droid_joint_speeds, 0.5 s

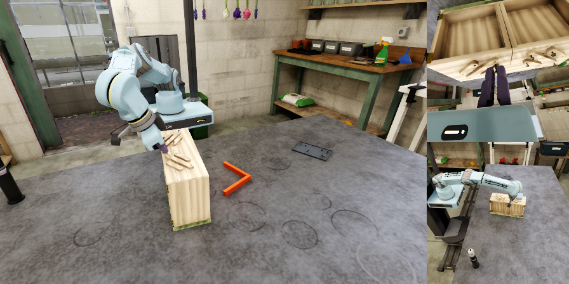R joints 31 63 32 40 -40 108 -135, 702 -175 205, -4 42 -91, -100 3 6, 6. Torso joints 490. Base. Camera 1271 -265 521, -81 35 -48, 41 91 -2

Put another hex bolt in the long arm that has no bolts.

[0.00, 0.00, 0.00, 0.01, 0.01, -0.02, 0.01, 1.00, 0.000, 0.000, 0.000, 0.000]
